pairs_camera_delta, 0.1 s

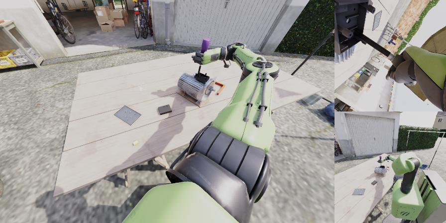R 160 -326 661, -69 -47 56, -71 59 -38, 0, tips 11 60 118, 20 49 119, 6 44 75, -9 36 66. Base. Head -48 50. Camera 559, 0 -64 -76

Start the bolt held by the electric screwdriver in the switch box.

position x=+1 y=+1 z=+2 rotation rx=+0.6 ry=-0.4 rz=+0.0 thumb thumb_x=+8 thumb_y=+20 thumb_z=-12 index index_x=+1 index_y=-13 index_z=-7 middle middle_x=+0 middle_y=-1 middle_z=-3 ring ring_x=+0 ring_y=+2 ring_z=-5 | base forward=+0 left=+0 turn_left=+0.0 | head pan=+0.1 tilt=+0.1
